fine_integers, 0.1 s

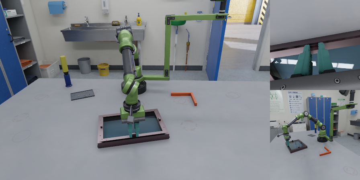R 508 73 50, 0 0 -100, 28 -96 0, 17. Camera 1145 189 581, -88 -14 -45, -14 99 -4
50843,7308,4956,-31072,-4373,52,1658

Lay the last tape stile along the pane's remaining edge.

50744,7207,4656,-31065,-4362,47,0
